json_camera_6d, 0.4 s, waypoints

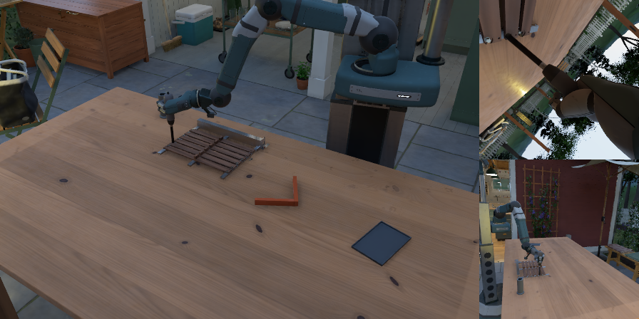R -289 -209 1621, -72 -29 64, -68 49 -55, 0, tips 35 63 103, 20 37 68, 5 35 70. Base. Camera 880, -1 -83 -55
{"arm": {"position": [-0.289, -0.209, 1.621], "rotation": [0.152, 0.826, 0.543, -0.682, 0.486, -0.547], "gripper": 0.000, "thumb": [0.035, 0.063, 0.103], "index": [0.020, 0.037, 0.068], "middle": [0.005, 0.035, 0.070]}, "base": [0.000, 0.000, 0.000]}

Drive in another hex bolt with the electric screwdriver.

{"arm": {"position": [-0.293, -0.170, 1.554], "rotation": [0.131, 0.495, 0.859, -0.549, 0.758, -0.353], "gripper": 0.000, "thumb": [0.035, 0.065, 0.102], "index": [0.021, 0.045, 0.058], "middle": [0.005, 0.043, 0.055]}, "base": [0.000, 0.000, 0.000]}
